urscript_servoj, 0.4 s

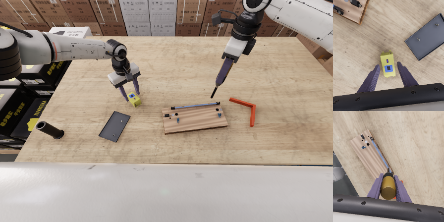R joints 84 37 -80 84 85 -96 -14, 531 -214 221, 0 0 -100, 86 -50 0, 34. L joints 89 20 -124 61 -72 60 -102, 567 189 50, -1 0 -100, -66 75 0, 58. Torso joints 406. Base. Camera 138 1 599, 52 1 -86, 1 -100 0
servoj([1.4720, 0.6515, -1.3885, 1.4627, 1.4750, -1.6820, -0.2466]) # right
rq_move(187) # right
servoj([1.5564, 0.3501, -2.1678, 1.0719, -1.2602, 1.0458, -1.7772]) # left
rq_move(139) # left
set_torso([0.406])
set_base([0.000, 0.000, 0.0000])

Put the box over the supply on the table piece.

servoj([1.4747, 0.6517, -1.3872, 1.4636, 1.4768, -1.6848, -0.2454]) # right
rq_move(207) # right
servoj([1.5119, 0.3345, -2.1692, 1.0330, -1.2705, 1.0178, -1.7898]) # left
set_base([0.000, 0.000, -0.0006])
